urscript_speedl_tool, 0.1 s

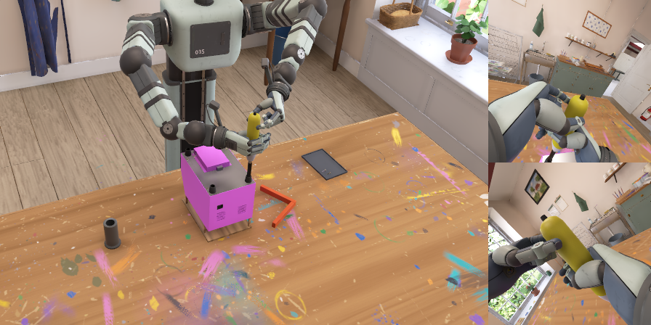R 125 883 1206, 93 -4 36, 36 -1 -93, 0, tips 12 47 97, 17 37 103, 4 32 100, -10 36 101. L 85 828 1192, -77 34 -54, -58 0 81, 16, tips 13 -20 104, 13 -59 105, 5 -38 53, -8 -36 46. Base. Camera 1218, 4 63 78, 100 -7 0

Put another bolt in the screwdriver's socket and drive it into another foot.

speedl(in_tool([-0.006, 0.000, 0.000, 0.00, 0.00, 0.00]), a=5) # right
rq_move(254) # right
set_thumb([0.000, 0.000, 0.000]) # right
set_index([0.000, 0.000, 0.000]) # right
set_middle([0.000, 0.000, 0.000]) # right
set_ring([0.000, 0.000, 0.000]) # right
speedl(in_tool([-0.005, 0.000, 0.001, 0.00, 0.00, 0.00]), a=5) # left
rq_move(253) # left
set_thumb([0.000, 0.000, 0.000]) # left
set_index([0.000, 0.000, 0.000]) # left
set_middle([0.000, 0.000, 0.000]) # left
set_ring([0.000, 0.000, 0.000]) # left
set_base([0.000, 0.000, 0.00])
